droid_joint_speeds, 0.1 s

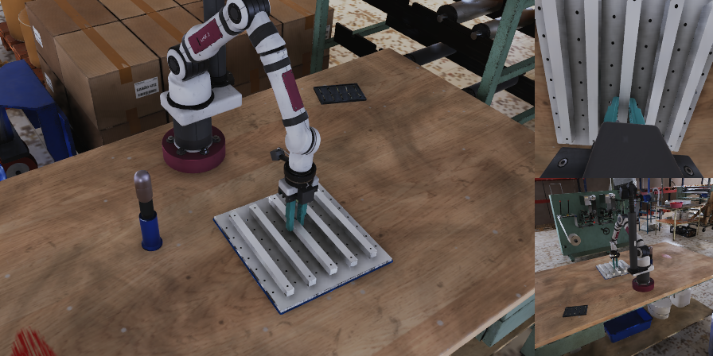R joints -8 41 107 -10 37 3, 389 51 31, 0 0 -100, -8 -100 0, 17. Camera 1101 -553 968, -61 45 -65, 57 82 3

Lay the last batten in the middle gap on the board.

[0.01, 0.03, 0.02, 0.02, -0.06, 0.01, 1.00]
